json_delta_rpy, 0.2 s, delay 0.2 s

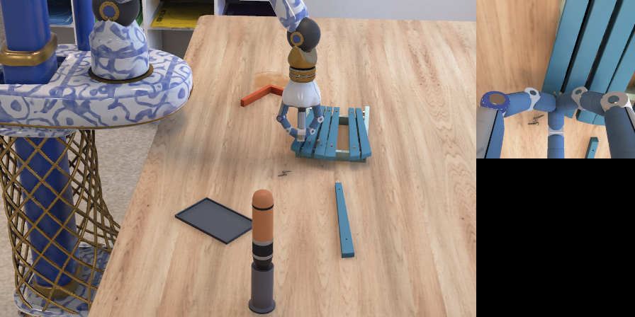R 504 -135 50, 0 -4 -100, 89 -46 2, 0, tips 0 -8 133, 7 4 133, -6 4 133. Base. Camera 477 -1792 903, -6 87 -48, 100 7 0

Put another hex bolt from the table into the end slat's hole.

{"arm": {"position": {"x": 0.0, "y": 0.0, "z": -2.6}}}
